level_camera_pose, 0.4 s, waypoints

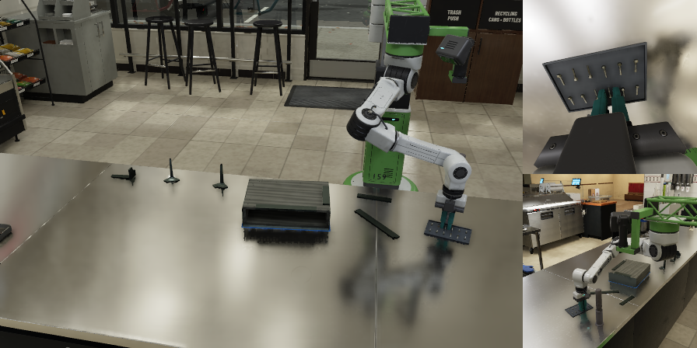R 651 949 1466, 0 100 0, -89 0 45, 12. Base. Camera 965, 0 45 89, 100 1 0
R663737616500600500411500545012 B500500500

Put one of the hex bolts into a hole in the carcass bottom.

R663737616500600500411500545000
